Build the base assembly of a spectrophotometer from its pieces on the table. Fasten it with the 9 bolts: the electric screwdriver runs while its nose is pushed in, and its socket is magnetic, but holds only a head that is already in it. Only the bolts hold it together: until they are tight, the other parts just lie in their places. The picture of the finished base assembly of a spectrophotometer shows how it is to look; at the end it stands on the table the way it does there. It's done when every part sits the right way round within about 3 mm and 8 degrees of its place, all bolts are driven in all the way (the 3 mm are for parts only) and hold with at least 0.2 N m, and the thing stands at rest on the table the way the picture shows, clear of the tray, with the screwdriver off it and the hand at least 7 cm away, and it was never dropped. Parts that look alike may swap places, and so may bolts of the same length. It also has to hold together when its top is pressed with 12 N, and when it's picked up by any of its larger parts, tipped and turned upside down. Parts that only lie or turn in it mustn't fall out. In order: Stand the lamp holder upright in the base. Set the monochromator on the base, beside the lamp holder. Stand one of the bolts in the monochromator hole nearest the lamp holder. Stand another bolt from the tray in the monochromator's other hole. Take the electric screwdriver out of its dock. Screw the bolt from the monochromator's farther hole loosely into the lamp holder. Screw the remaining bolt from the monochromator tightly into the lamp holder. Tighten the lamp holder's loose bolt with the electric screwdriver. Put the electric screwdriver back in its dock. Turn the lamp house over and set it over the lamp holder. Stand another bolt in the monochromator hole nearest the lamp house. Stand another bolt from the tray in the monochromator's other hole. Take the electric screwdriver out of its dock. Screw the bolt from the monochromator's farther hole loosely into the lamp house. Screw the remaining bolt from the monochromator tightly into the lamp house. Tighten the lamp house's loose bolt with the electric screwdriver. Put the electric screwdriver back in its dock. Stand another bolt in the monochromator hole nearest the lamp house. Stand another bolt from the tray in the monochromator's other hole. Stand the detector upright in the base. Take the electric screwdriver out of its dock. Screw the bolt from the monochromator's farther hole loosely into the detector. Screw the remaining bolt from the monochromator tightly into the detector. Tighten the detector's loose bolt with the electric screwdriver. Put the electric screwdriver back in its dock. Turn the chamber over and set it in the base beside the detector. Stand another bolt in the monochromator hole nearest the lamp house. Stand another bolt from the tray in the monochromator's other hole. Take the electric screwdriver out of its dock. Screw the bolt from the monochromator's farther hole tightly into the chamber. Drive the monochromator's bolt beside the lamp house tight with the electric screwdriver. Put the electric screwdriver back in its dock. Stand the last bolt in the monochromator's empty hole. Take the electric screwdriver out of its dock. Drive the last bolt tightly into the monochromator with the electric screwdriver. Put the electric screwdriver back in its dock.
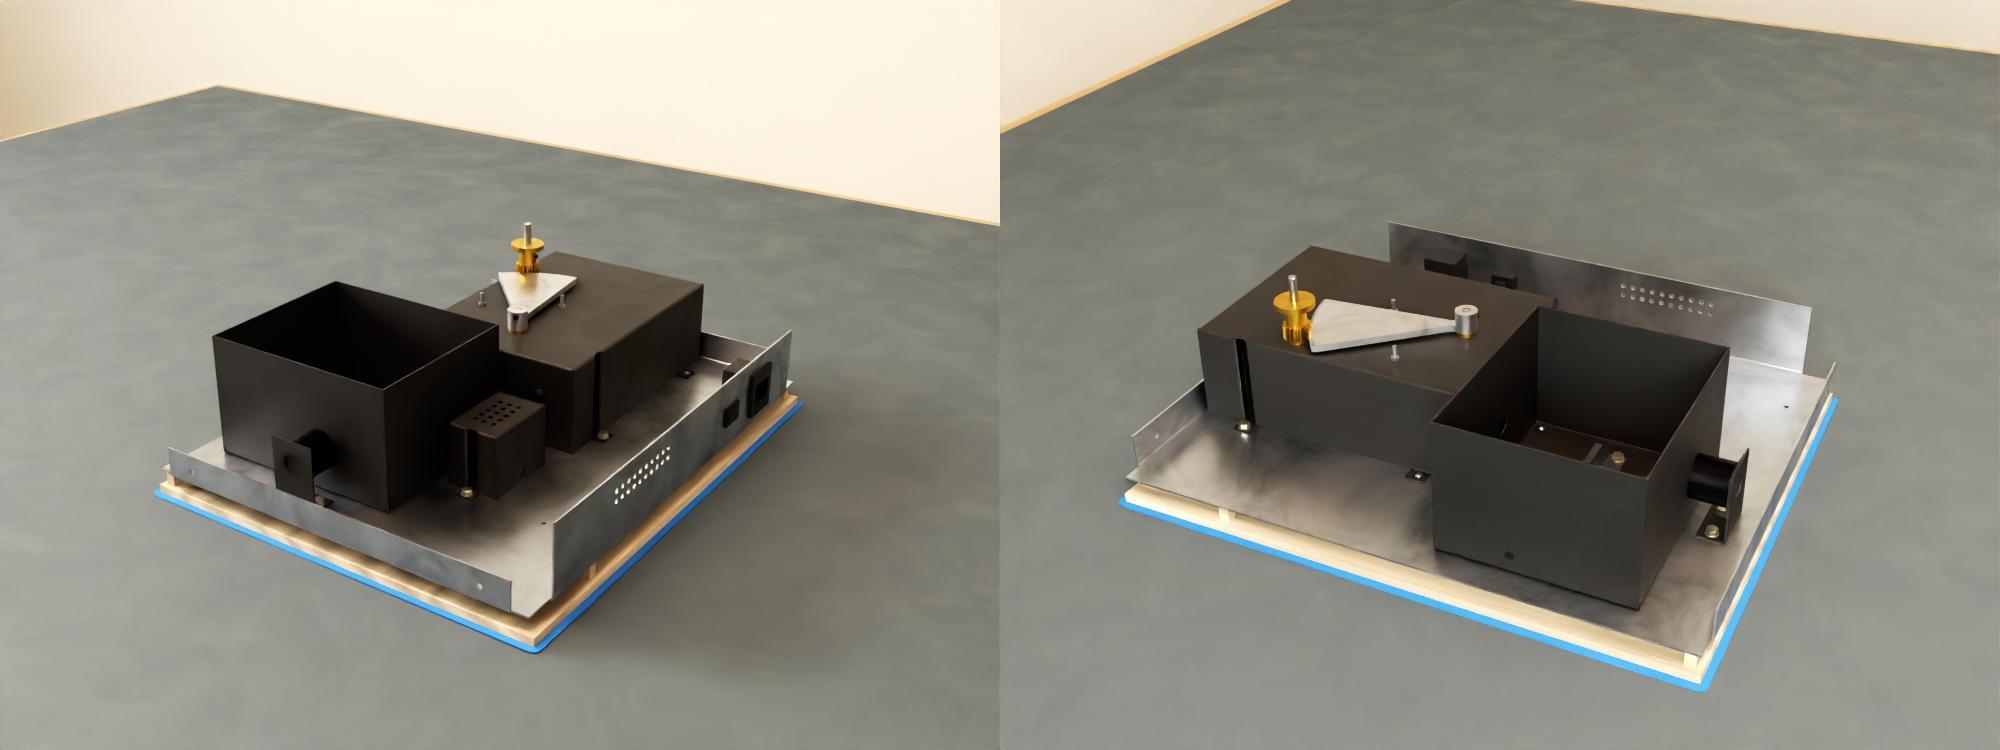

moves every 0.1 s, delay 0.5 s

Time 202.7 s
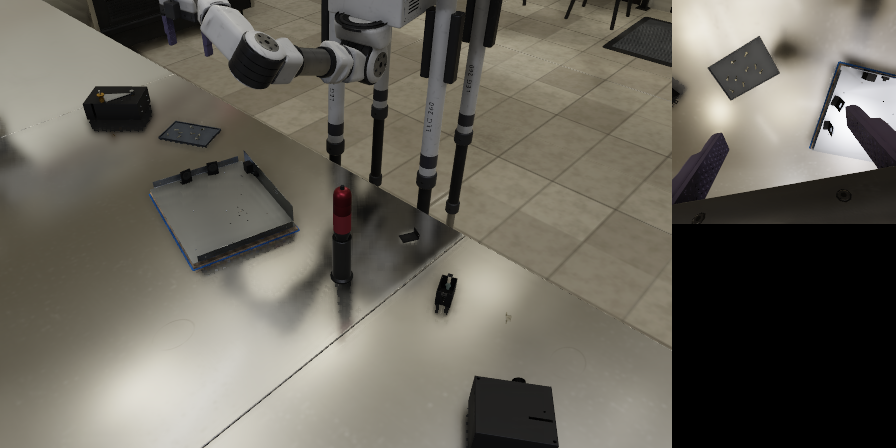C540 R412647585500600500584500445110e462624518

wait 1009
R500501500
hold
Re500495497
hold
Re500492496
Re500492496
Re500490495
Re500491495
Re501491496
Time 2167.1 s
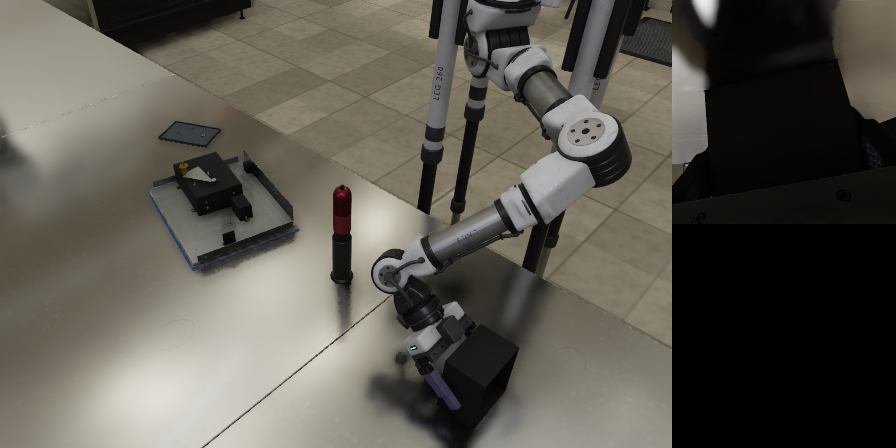C540 R559709389558561446568500573102e599623435

hold
hold
hold
hold
hold
hold
R500500500500500500514
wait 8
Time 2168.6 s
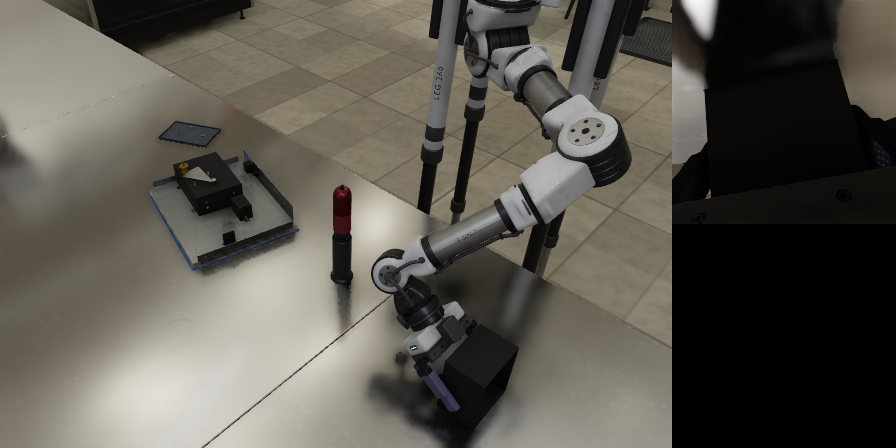C540 R559709389558561446568500573110e599623435

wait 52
R500500501
R499498502
R496496503
R492491507
R488487512
R484482516
R482478516500500500460
R485471513500500500460
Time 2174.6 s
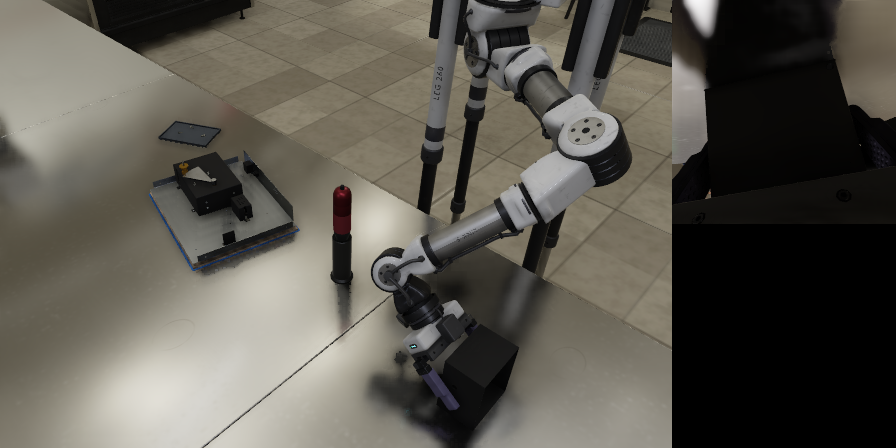C540 R559709390558561446568500573110e599622435

R491466509502500501460e496469501
R499464503506500505460
R506466498510499511460
R515473494516499517460
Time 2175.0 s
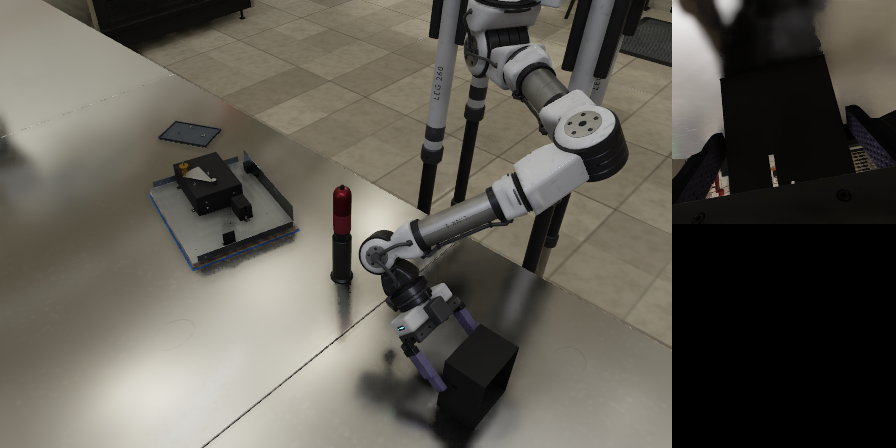C540 R553702395558561446568501573110e596620434

R519479492521500521460
R521487493524500524460
R520494493524500525473
R519499493524500526500
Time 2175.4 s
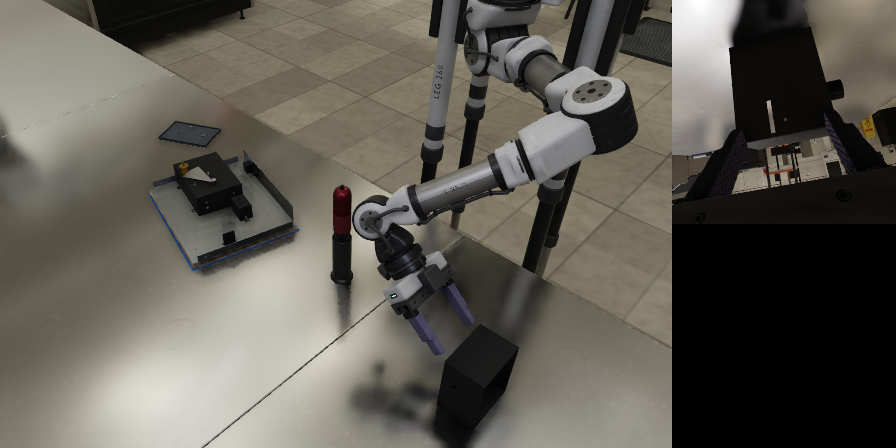C540 R550688398554567449568500573070e597608435

R519502494524500526500e535534518
R519503495524500525500
R519505495524500525500
R519508495524500525500
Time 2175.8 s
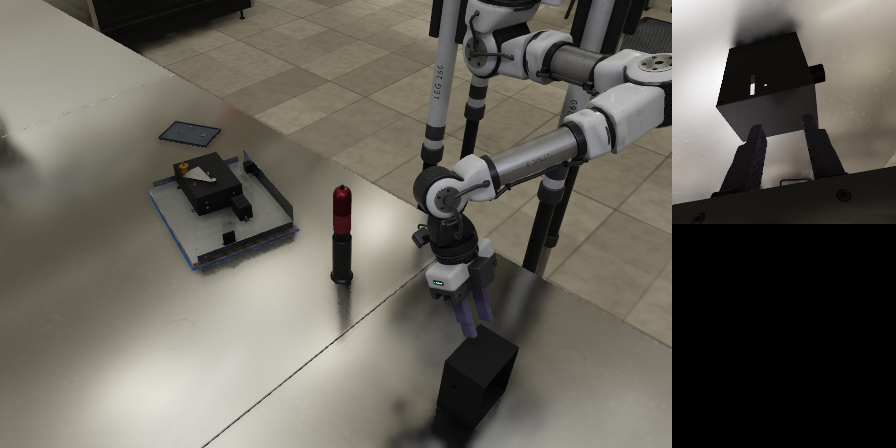C540 R557680396532590471568499573035e620603444

R519512495523500524500
R517519495521500522500
R515526495519500519500
R511532496513500514500
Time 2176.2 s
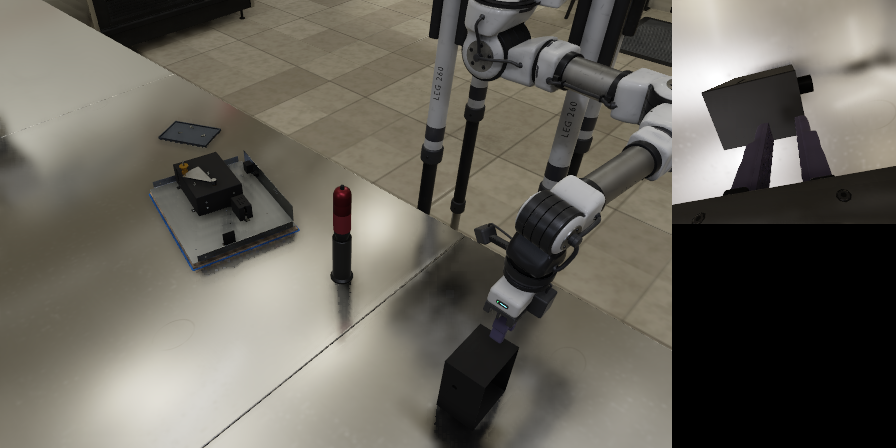C540 R566680394494600506568500573022e635616452

R506534497507500508500
R503527498
R501518499501500500500
hold
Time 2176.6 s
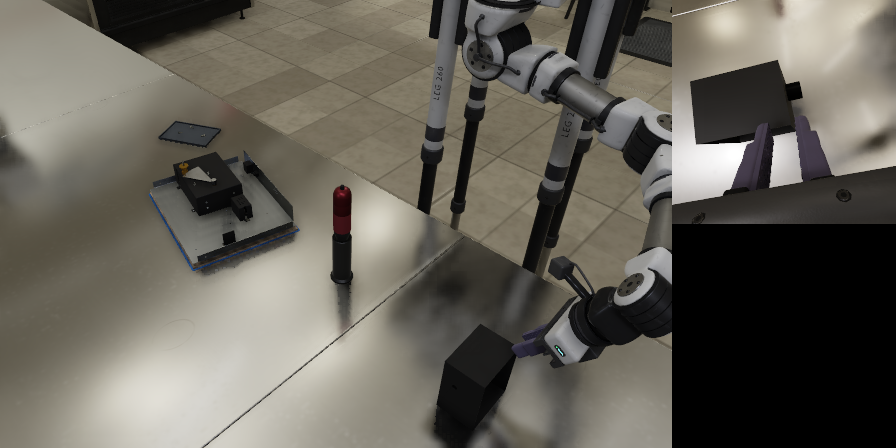C540 R575686391456580541568500573022e634632452

R500503500
hold
hold
hold
